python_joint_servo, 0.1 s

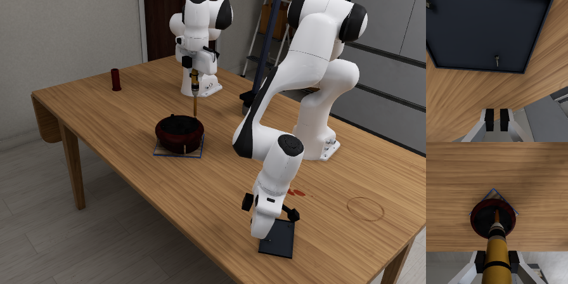R joints 25 -9 26 135 4 52 49, 363 19 285, 3 0 -100, 0 100 0, 29. L joints -32 27 10 127 23 24 -93, 582 557 71, 16 -18 -97, 76 65 0, 8. Camera 1236 1090 859, -57 -63 -53, -75 66 3
right.servo_j([0.439, -0.152, 0.455, 2.360, 0.065, 0.905, 0.849])
right.gripper.move(0.029)
left.servo_j([-0.554, 0.470, 0.174, 2.216, 0.396, 0.416, -1.621])
left.gripper.move(0.008)

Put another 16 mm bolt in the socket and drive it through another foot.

right.servo_j([0.439, -0.152, 0.455, 2.365, 0.066, 0.901, 0.849])
right.gripper.move(0.000)
left.gripper.move(0.009)
